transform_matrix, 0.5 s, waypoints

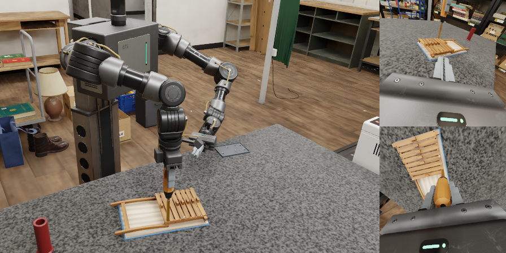R 567 -395 192, 0 0 -100, 73 -68 1, 31. L 488 -76 101, 17 -97 -16, -99 -17 0, 2. Base. Camera 1045 -1163 829, -43 79 -44, 87 50 5
right matrix: 0.679 0.735 0.005 0.567 0.735 -0.679 -0.004 -0.395 0.000 0.006 -1.000 0.192; gripper: 0.031
left matrix: 0.026 -0.986 0.167 0.488 -0.161 -0.169 -0.972 -0.076 0.987 -0.002 -0.163 0.101; gripper: 0.002
base: 0.000 0.000 0.000

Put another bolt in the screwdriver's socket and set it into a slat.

right matrix: 0.679 0.734 0.004 0.567 0.734 -0.679 -0.001 -0.396 0.002 0.003 -1.000 0.188; gripper: 0.000
left matrix: 0.027 -0.986 0.167 0.489 -0.161 -0.170 -0.972 -0.076 0.987 -0.001 -0.163 0.100; gripper: 0.003
